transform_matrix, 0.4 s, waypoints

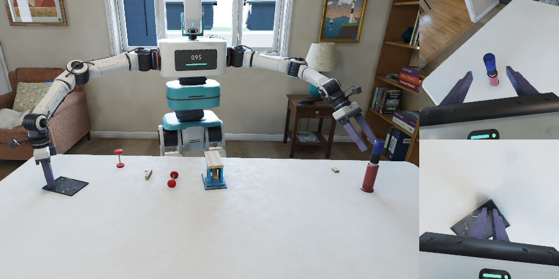R 411 -656 20, 0 0 -100, -98 -21 1, 14. L 700 552 187, 62 35 -71, 48 -88 -1, 89. Base. Camera 1511 -280 642, -89 22 -40, 24 97 0
right matrix: 0.206 -0.978 -0.005 0.411 -0.978 -0.206 -0.002 -0.656 0.001 0.005 -1.000 0.020; gripper: 0.014
left matrix: 0.624 0.480 0.616 0.700 0.331 -0.877 0.349 0.552 0.708 -0.014 -0.706 0.187; gripper: 0.089
base: 0.000 0.000 0.000

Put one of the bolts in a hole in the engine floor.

right matrix: 0.206 -0.979 -0.005 0.411 -0.979 -0.206 -0.003 -0.655 0.002 0.005 -1.000 0.013; gripper: 0.017
